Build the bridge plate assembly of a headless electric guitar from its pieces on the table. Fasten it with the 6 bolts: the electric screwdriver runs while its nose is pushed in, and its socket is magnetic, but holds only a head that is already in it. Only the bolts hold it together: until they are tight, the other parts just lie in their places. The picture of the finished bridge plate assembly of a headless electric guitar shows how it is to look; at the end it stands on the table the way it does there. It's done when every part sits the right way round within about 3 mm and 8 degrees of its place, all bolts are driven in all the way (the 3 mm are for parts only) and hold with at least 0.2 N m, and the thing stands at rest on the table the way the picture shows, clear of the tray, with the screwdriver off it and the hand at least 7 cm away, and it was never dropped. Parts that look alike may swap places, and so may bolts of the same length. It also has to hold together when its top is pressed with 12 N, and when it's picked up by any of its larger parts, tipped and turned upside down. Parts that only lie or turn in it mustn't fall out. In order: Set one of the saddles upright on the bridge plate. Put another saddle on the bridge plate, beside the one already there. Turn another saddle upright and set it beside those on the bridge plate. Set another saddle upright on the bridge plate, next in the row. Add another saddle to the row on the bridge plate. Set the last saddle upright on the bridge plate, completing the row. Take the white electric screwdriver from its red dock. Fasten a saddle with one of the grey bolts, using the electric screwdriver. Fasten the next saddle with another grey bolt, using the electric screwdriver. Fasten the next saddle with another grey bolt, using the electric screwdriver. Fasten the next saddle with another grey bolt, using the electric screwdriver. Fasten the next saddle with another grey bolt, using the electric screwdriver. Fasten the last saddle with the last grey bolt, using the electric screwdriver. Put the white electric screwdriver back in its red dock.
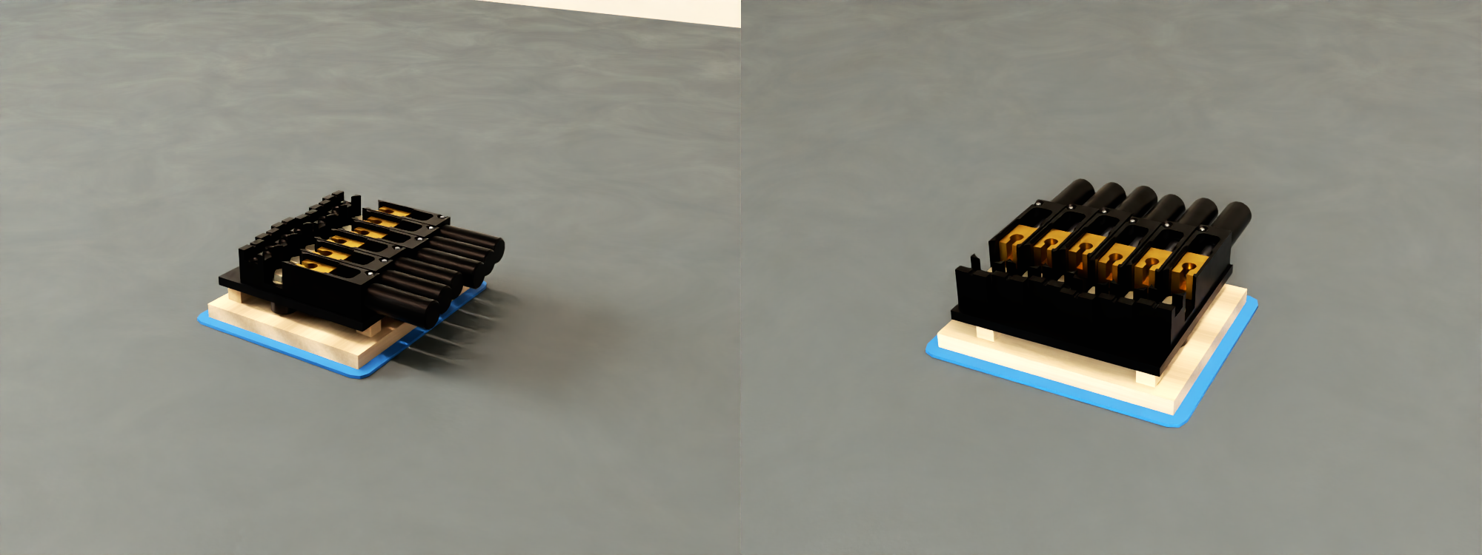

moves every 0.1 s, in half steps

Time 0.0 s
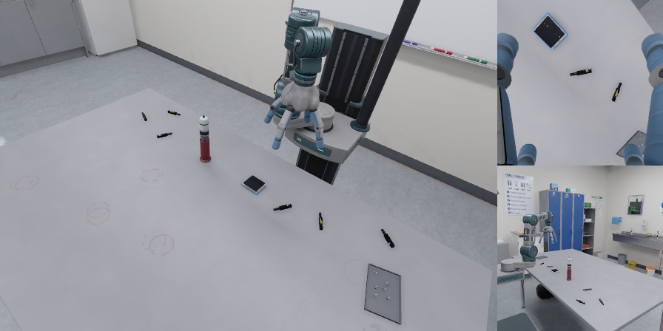C542 R543622425500600500579500439160t500407658i593500658m500593658r407500658e550566495

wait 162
Ri506500498r494500498
Ri515500493r485500493
Ri520500488r480500488
Ri519500488r481500488
Ri514500490r486500490
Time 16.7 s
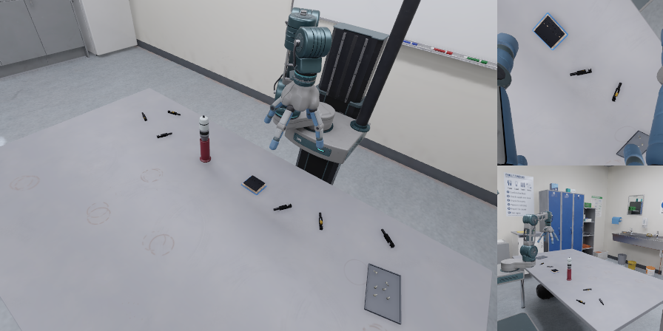C542 R543622425500600500579500439160t500407658i612500648m500593658r388500648e550566495

Ri512500490r488500490
hold
hold
hold
hold
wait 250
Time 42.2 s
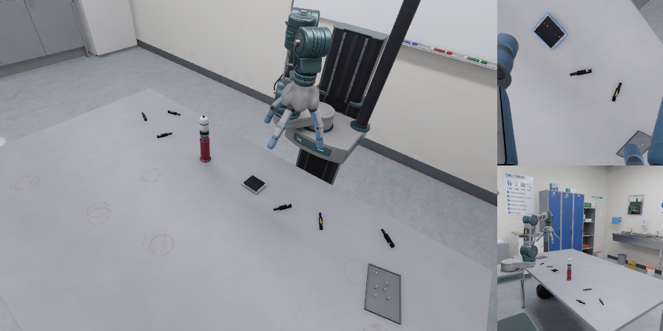C542 R543622425500600500579500439160t500407658i624500638m500593658r376500638e550566495

R504500501500504500500t500510500m500490500
R510500504500512500500t500512500m500488500
R520500505500524500500t500511500m500489500e520498510
R531502507500542500500t500511499m500490499e533498517
R538512505500556500500t500511500m500490500
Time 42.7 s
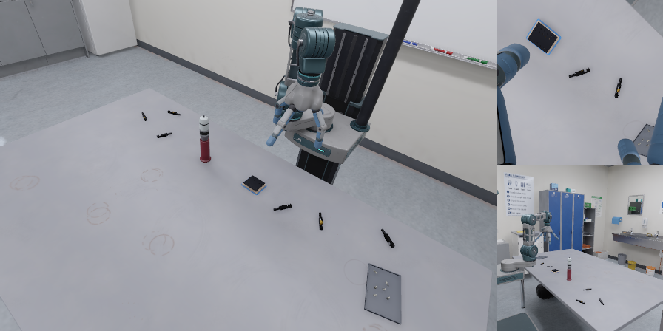C542 R547623426501600500567500425139t500422658i624500638m500580658r376500638e554566497

R533524503500564500500t500511500m500489500
R524538498500566500500t500512500m500489500
R519552491501568501500t500511500m500489500
R515562487500568500500t500511500m500489500
R508570483500568500500t500512500m500489500
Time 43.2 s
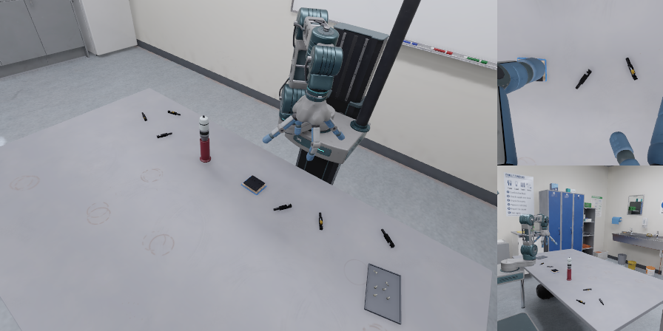C542 R554634425500600500510500400104t500440658i624500638m500563658r376500638e557566497

R503576481500568500500t500505500m500489500
R501582479500568500500t500505500m500495500
R499586477499568499500m500495500
R496590475497568500500t500506499m500493499
R495590473497566500500t500512498i497500503m500483497r503500503
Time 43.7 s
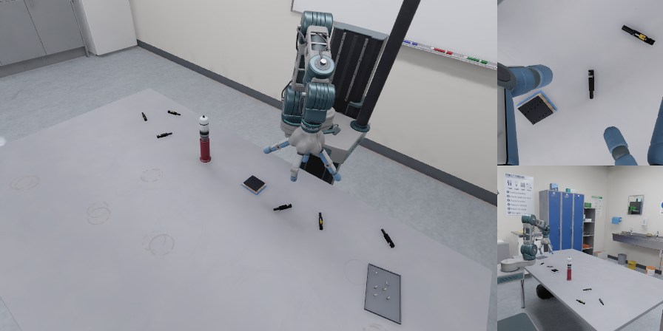C542 R554657419500600501448501415084t500449658i624500638m500552658r376500638e558566486

R495590476499566501500t500499500i500500499m500499500r500500499
R495588476499564499500
R496582478497560500500
R495568482497550500500t500498500
R498546487497534500500
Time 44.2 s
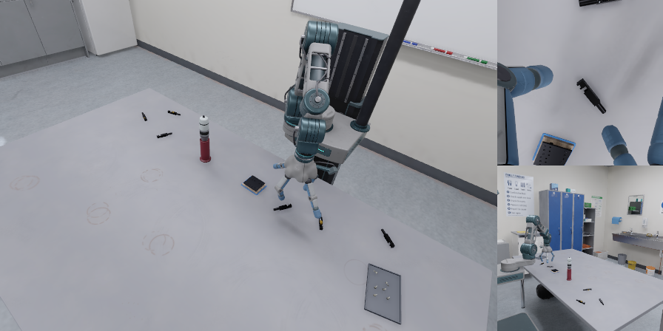C542 R553679413500600500410500456083t500449657i624500638m500551658r376500638e559568468

R498524493499520499500
R500510497
hold
hold
hold
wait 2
